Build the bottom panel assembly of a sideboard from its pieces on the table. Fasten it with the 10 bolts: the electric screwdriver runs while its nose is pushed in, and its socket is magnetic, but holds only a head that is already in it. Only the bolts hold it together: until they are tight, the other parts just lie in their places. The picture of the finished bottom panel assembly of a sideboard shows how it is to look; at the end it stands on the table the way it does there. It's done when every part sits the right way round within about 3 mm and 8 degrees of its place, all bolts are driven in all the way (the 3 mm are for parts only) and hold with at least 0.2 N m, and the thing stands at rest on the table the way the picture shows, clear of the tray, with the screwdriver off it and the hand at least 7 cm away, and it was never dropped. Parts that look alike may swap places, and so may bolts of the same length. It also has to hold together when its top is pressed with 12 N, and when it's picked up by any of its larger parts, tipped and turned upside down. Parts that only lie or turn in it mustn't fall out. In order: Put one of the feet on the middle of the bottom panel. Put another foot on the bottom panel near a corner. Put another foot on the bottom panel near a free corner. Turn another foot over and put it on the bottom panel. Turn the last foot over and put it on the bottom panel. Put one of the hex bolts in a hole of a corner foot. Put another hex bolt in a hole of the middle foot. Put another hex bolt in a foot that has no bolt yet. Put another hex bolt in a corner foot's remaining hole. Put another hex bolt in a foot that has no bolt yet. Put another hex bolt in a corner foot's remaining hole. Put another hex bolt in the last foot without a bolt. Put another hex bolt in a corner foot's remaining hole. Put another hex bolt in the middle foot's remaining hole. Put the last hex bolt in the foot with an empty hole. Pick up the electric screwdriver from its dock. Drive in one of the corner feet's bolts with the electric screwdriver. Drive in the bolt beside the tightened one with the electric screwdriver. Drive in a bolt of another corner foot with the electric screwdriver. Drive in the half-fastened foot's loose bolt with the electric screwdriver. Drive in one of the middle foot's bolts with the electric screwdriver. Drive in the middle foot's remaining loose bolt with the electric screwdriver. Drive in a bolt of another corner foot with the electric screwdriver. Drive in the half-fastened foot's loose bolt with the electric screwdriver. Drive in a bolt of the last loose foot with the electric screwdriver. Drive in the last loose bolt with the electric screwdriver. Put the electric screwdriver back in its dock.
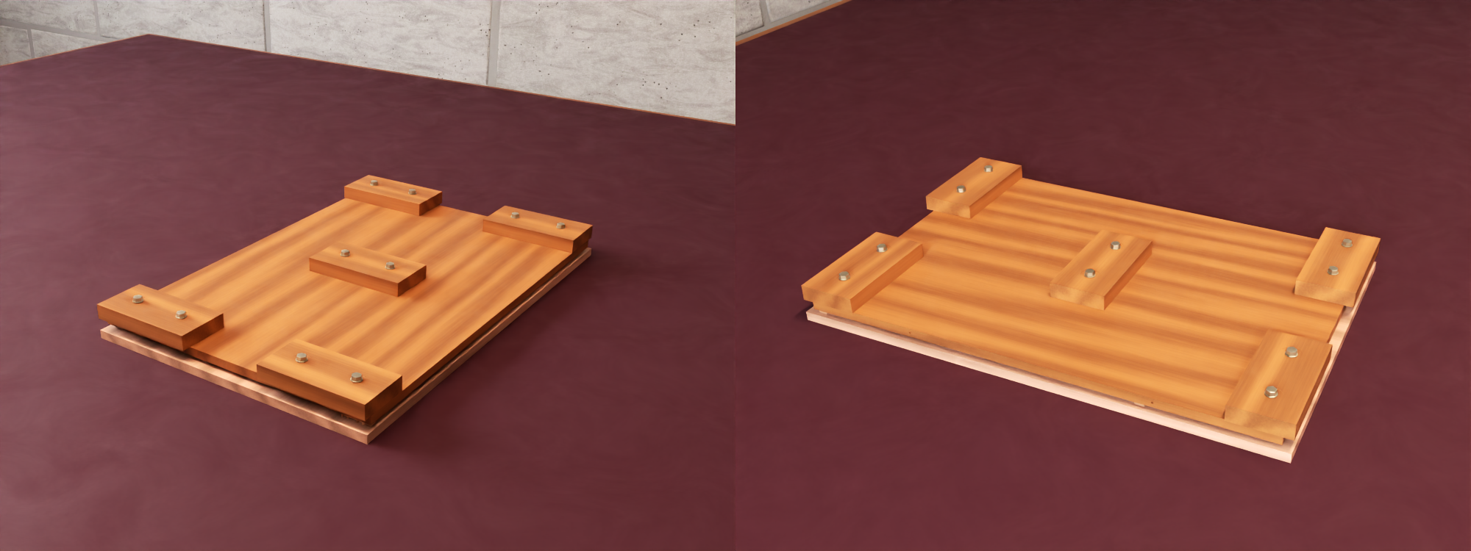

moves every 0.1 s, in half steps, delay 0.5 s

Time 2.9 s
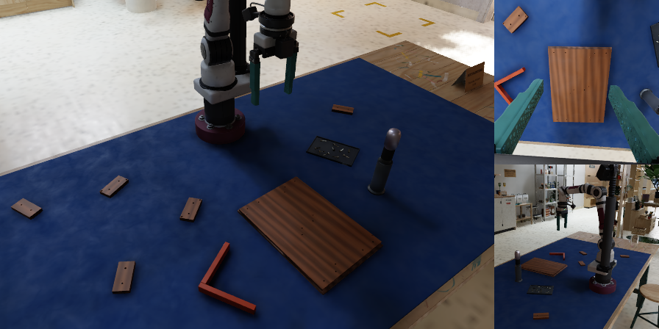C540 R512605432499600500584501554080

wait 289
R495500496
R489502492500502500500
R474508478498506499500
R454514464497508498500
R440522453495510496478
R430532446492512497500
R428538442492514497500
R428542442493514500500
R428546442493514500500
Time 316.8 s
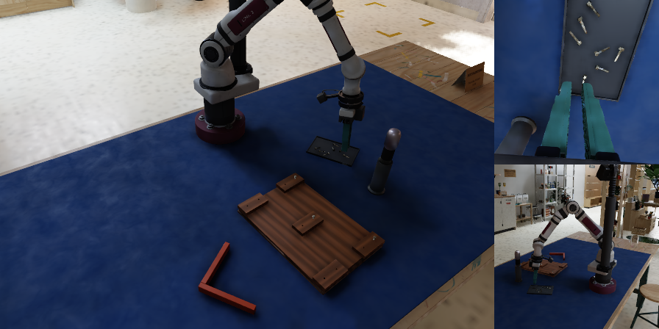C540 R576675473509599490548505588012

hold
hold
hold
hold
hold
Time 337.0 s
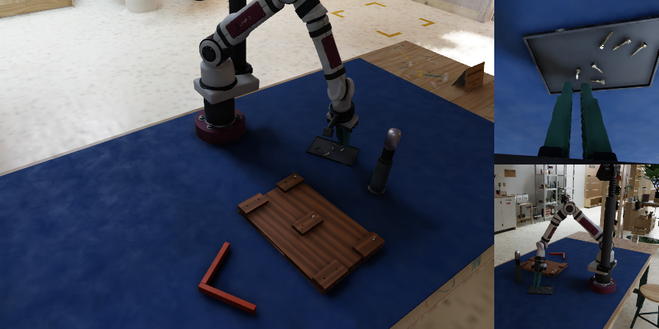C540 R576678483525593527427500569009

R500506500
hold
R500502500500500500491
hold
hold
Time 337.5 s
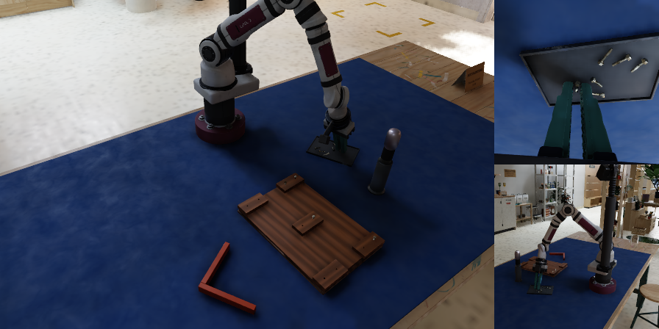C540 R574682481527592528428500570009

hold
hold
hold
hold
hold
hold
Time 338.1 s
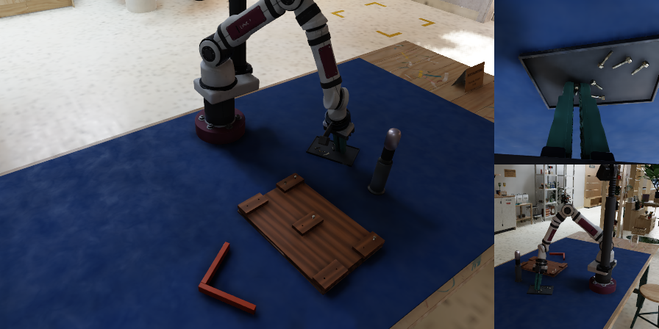C540 R574683481527592528428500570006

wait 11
R499500502
R499490502
R500482500
R498478496
R494474491498496503500
R485456479496492509500
R474442464492486514500
R463440446487484521500
R456448431482482524500
R452458420478480526500
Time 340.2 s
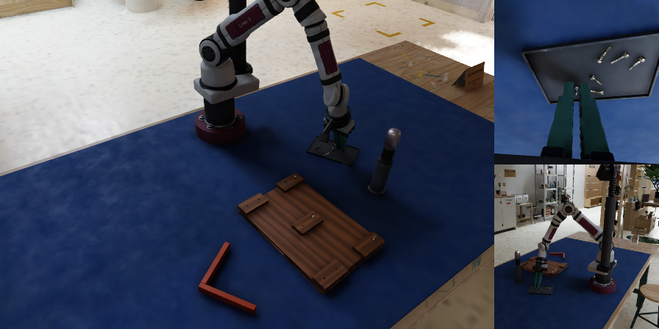C540 R574680481527592528428500570006

R451468412475482527500
R453480406474484525500
R456488401472484524500
R460492399471486523500
R462494396468486524500
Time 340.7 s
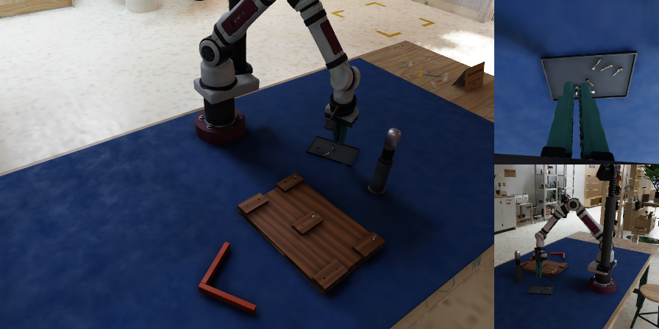C540 R568668472515596523422497562006

R466496394467488521500
R469498393464488518500
R474500394463488517500
R476502393464488516500
R479504393465488514500
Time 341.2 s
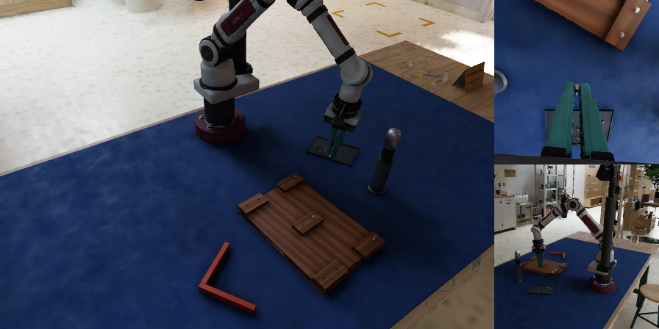C540 R555661447490599501414491550006

R485504392463488513500
R491506394462490512500
R494508396460488510500
R499512400460488508500
R502514402461486506500
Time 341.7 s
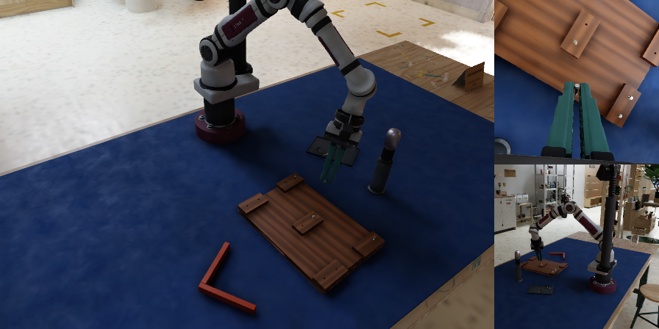C540 R548661420476593471411490544006

R506520408462486504500
R511528414463486503500
R513536425466486502500
R513540438470486503500
R511534458479490502500
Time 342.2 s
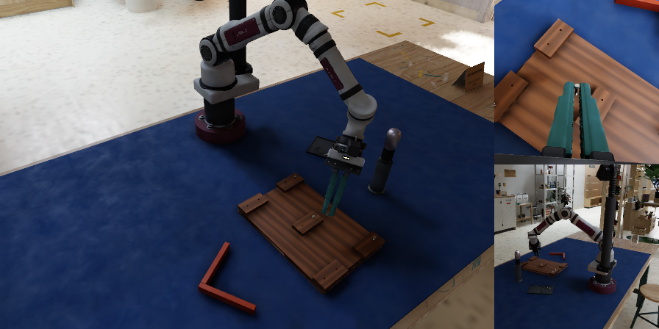C540 R545662396471578445408494539006

R507524478488494499500
R502512491
R501506498498498499500
hold
hold
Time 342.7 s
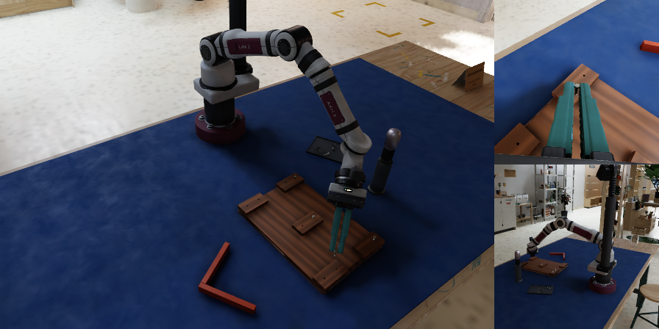C540 R547670373476555420404501529006

hold
hold
hold
hold
R498502499499500502500
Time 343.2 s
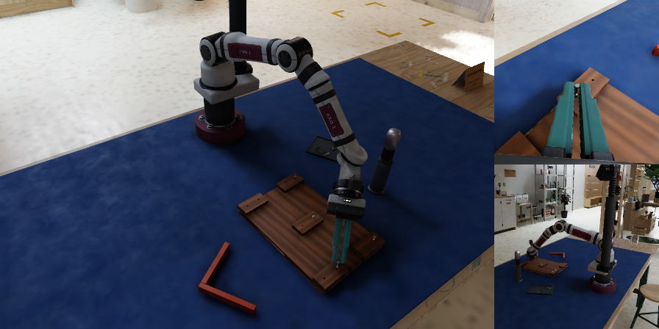C540 R548673370479551416403503526006

hold
R500504500499500502500
R502504501500500503500
R500504500
R500504500
R500506500
R500506500
R500506500
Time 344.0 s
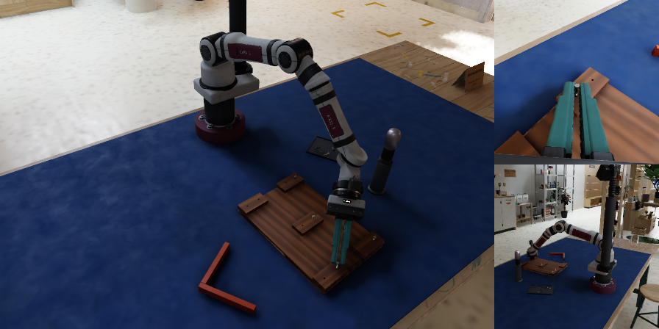C540 R548674370479550416403502526006

R500504500
R500504500
R500504500
hold
R500502500500500500514
